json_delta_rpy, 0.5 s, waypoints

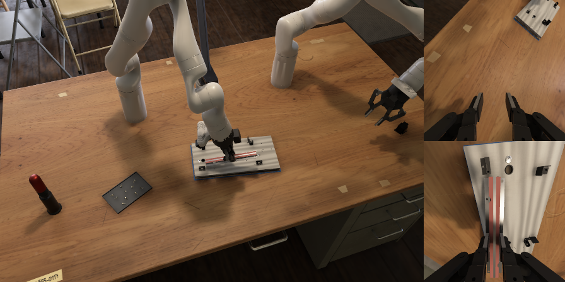R 441 -53 94, 0 29 -96, -95 29 8, 16. L 473 490 137, 0 -50 -87, -87 -42 24, 39. Camera 1155 -357 1109, -60 20 -77, 31 95 0

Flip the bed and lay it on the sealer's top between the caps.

{"right": {"position": {"x": -7.0, "y": 10.6, "z": -31.4}, "rotation": {"roll": -15.4, "pitch": -0.1, "yaw": 5.6}, "grip": 0.11}, "left": {"position": {"x": 0.0, "y": 111.8, "z": -39.7}, "rotation": {"roll": 18.8, "pitch": -0.8, "yaw": -4.7}, "grip": 0.45}}
